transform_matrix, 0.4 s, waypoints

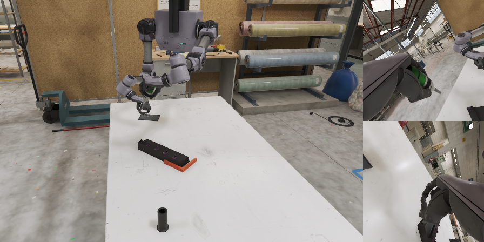R 373 -101 123, 33 34 -88, -34 91 22, 0, tips 15 40 108, 21 51 109, 5 44 67, -12 41 59, -27 39 54. L 648 51 382, -5 -46 -89, 8 88 -46, 29, tips 14 -24 124, 22 -68 126, 5 -68 126, -12 -43 56, -28 -40 51. Base. Camera 1727 561 831, -85 -26 -45, -30 95 2
right matrix: -0.881 -0.338 0.330 0.373 -0.225 0.915 0.336 -0.101 -0.416 0.222 -0.882 0.123; gripper: 0.000; thumb: 0.015 0.040 0.108; index: 0.021 0.051 0.109; middle: 0.005 0.044 0.067; ring: -0.012 0.041 0.059; little: -0.027 0.039 0.054
left matrix: -0.995 0.079 -0.055 0.648 0.095 0.882 -0.461 0.051 0.012 -0.464 -0.886 0.382; gripper: 0.029; thumb: 0.014 -0.024 0.124; index: 0.022 -0.068 0.126; middle: 0.005 -0.068 0.126; ring: -0.012 -0.043 0.056; little: -0.028 -0.040 0.051
base: 0.000 0.000 0.000

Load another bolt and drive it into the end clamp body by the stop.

right matrix: -0.793 -0.437 0.424 0.452 -0.241 0.865 0.441 -0.076 -0.560 0.247 -0.791 0.154; thumb: 0.017 0.046 0.105; index: 0.021 0.046 0.106; middle: 0.005 0.045 0.065; ring: -0.012 0.042 0.057; little: -0.027 0.040 0.053
left matrix: -0.995 0.079 -0.055 0.649 0.095 0.882 -0.461 0.051 0.012 -0.464 -0.886 0.383; gripper: 0.014; thumb: 0.018 -0.052 0.115; index: 0.022 -0.055 0.122; middle: 0.004 -0.055 0.121
